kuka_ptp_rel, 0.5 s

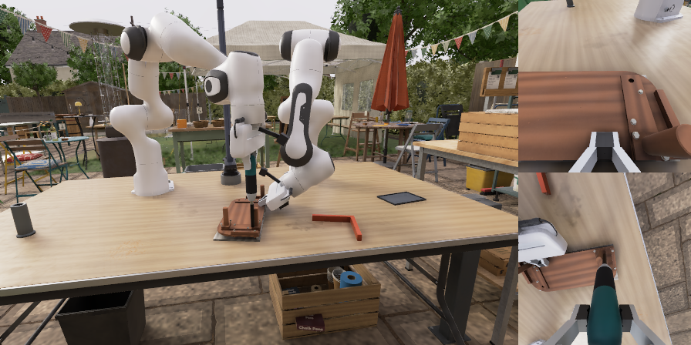R joints 31 25 7 102 -3 53 -27, 578 38 221, 0 1 -100, 91 -40 0, 31. L joints 11 28 9 142 88 54 13, 394 94 34, -21 -83 -52, -97 24 -1, 0. Camera 1301 -38 380, -96 13 -25, 14 99 -3

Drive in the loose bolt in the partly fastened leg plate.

R: PTP_REL {A1 -0.10, A2 -0.80, A3 0.09, A4 -0.24, A5 0.10, A6 1.01, A7 -0.08}
R: GRIP(21.6)
L: GRIP(0.1)
